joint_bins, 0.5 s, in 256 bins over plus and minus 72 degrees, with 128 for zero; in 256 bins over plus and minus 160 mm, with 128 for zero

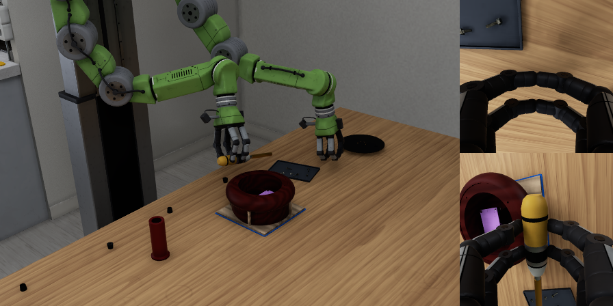R joints -47 3 18 81 17 -120 -88, 442 44 128, 34 -24 -91, -92 9 -37, 22, tips 18 -20 145, 18 18 145, -18 19 145, -18 -19 145. L joints 20 21 4 59 26 -87 -68, 565 371 37, 18 5 -98, -28 96 0, 0, tips 18 5 130, 18 -6 130, -18 -6 130, -18 6 130. Torso joints 819. Base. Camera 1526 -1045 883, -64 64 -43, 72 69 -4

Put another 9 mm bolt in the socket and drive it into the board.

131 128 127 120 152 132 152 14 128 128 128 128 128 128 128 128 128 128 128 127 128 128 128 128 128 128 128 0 128 128 128 128 128 128 128 128 128 128 128 128 128 128 128 128
